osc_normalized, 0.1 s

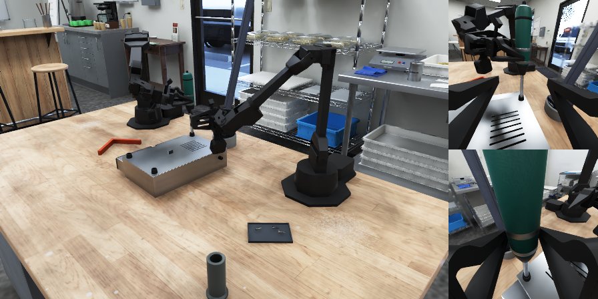R 150 -30 219, -74 61 -30, 64 77 -1, 37. L 189 85 208, -34 -94 -8, -94 34 -1, 66. Camera 943 953 587, -64 -65 -41, -71 71 -2

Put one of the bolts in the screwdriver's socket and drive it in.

[0.001, -0.002, 0.001, -0.009, -0.003, 0.003, 0.18, 0.000, 0.000, 0.000, 0.000, 0.000, 0.000, -0.99]
